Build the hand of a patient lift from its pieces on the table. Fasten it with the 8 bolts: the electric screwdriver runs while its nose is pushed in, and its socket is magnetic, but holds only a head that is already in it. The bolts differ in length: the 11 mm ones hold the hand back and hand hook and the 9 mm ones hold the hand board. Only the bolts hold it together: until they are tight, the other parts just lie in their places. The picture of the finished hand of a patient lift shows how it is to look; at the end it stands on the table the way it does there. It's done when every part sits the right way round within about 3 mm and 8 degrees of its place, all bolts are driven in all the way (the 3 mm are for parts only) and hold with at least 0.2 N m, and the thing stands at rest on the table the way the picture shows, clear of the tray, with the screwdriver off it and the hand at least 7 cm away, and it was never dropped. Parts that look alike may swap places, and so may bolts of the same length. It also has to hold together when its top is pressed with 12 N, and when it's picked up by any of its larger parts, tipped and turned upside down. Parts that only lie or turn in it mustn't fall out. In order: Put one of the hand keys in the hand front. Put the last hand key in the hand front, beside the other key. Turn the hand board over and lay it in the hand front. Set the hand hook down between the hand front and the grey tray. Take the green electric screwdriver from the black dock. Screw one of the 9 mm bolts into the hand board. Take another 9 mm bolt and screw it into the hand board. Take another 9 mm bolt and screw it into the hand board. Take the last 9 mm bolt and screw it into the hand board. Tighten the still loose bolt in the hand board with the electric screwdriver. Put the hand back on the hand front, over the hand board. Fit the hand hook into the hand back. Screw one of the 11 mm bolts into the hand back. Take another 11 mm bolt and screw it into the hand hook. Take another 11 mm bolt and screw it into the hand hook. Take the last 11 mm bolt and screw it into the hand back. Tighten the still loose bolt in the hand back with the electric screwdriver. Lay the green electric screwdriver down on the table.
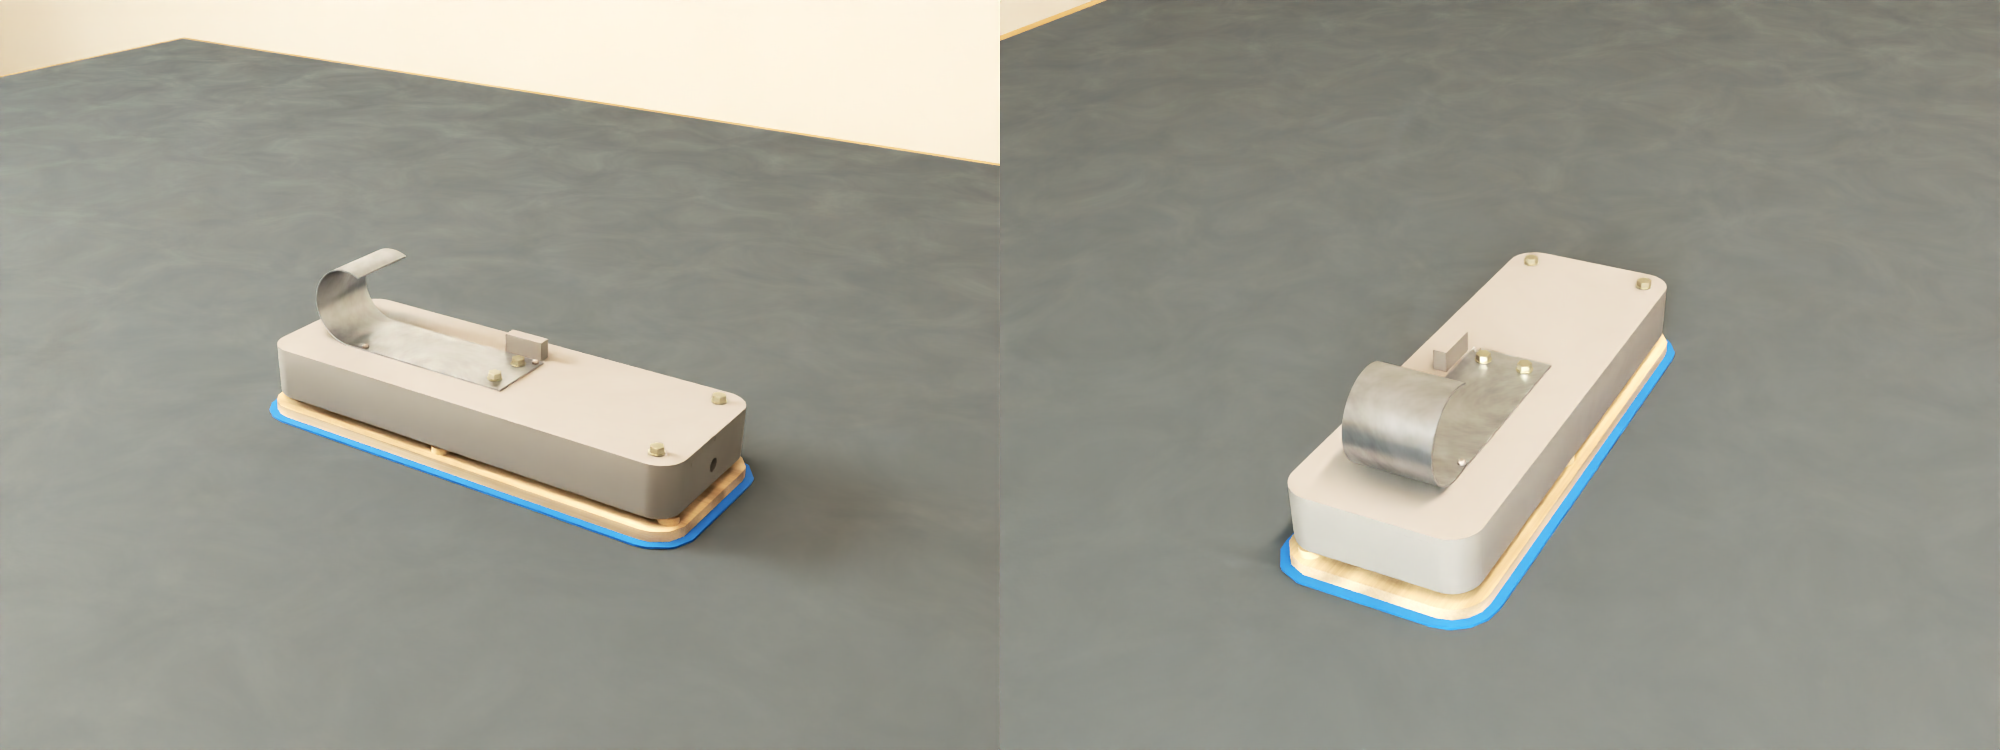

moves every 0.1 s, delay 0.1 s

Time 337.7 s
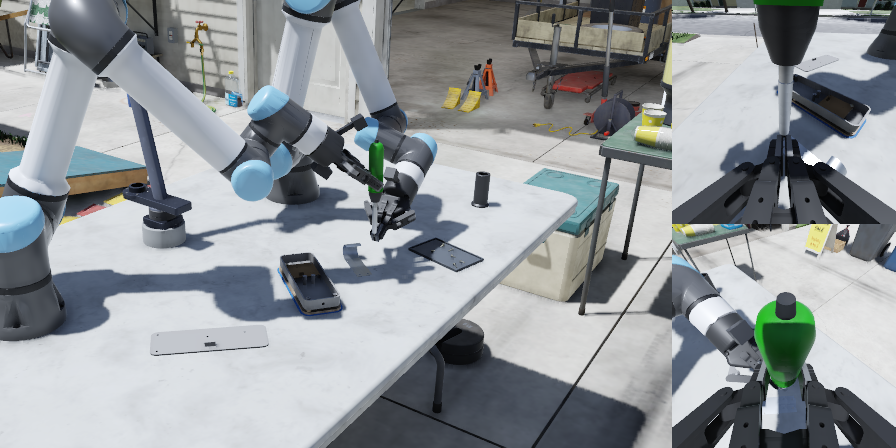C523 R525634623577561519525500403032 L528667626461543419410500544002

hold
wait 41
R500498500
hold
hold
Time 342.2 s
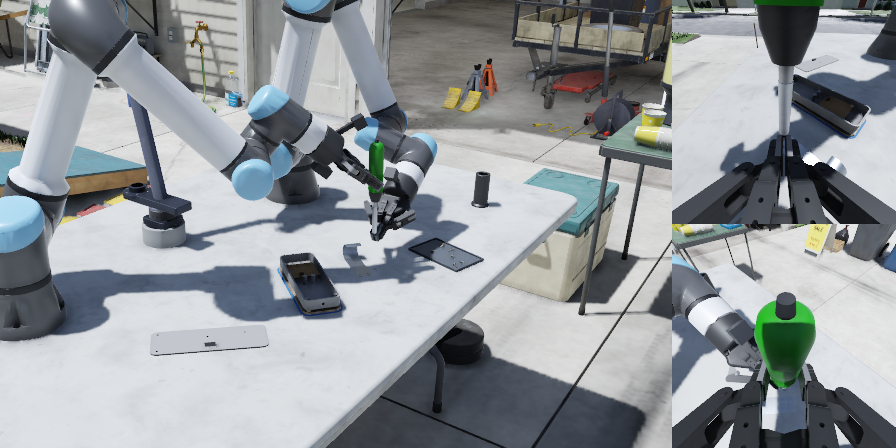C523 R525634623577561519524499403032 L528666626461543419410500543002

hold
hold
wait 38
L499501500500500500514
L499501500500500500506
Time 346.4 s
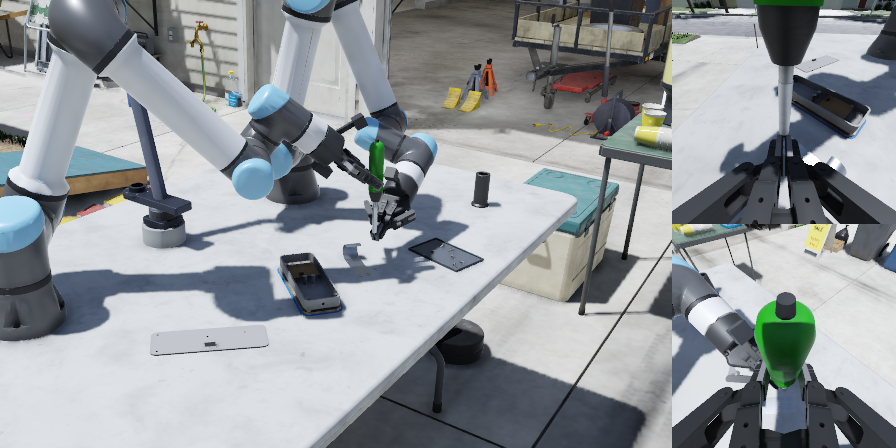C523 R525634623577561518524499403032 L528666626461543419410500543002

R499500500
hold
R499499500
R499496499501501500500
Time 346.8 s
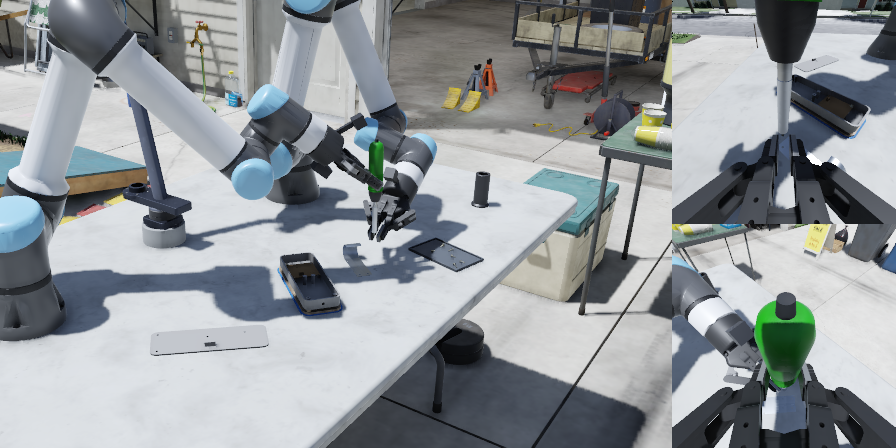C523 R525634623577561518524498403032 L528667626461543419410499543012

R496494497501503500500 L501499501
R492493495500506500500 L503497504
R489493494500509500500 L506496508500501499500
R485495493499513500500 L510495511501503497500
